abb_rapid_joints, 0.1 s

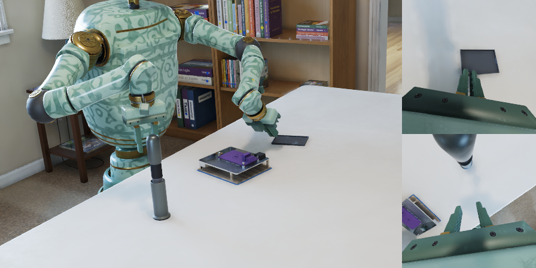R joints 60 64 -38 110 131 -138 119, 460 -373 923, -1 0 -100, -50 -87 0, 33. L joints 88 5 -102 67 116 -138 29, 545 139 806, 4 64 -77, 100 1 7, 6. Torso joints 256. Base. Camera 1507 -1424 1476, -59 73 -34, 79 61 -8
T_ROB_R: MoveAbsJ [59.5,63.6,-38.0,109.8,130.5,-138.5,119.0], vmax, fine, tool0;
T_ROB_R: g_MoveTo 33.5;
T_ROB_L: MoveAbsJ [87.7,5.1,-102.2,67.3,115.7,-138.1,29.4], vmax, fine, tool0;
T_ROB_L: g_MoveTo 6.2;
Set_torso [256.3];
Set_base [0.0,0.0,0.0];

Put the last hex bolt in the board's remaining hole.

T_ROB_L: MoveAbsJ [88.1,8.8,-95.6,75.6,112.4,-129.9,31.1], vmax, fine, tool0;
T_ROB_L: g_MoveTo 5.0;
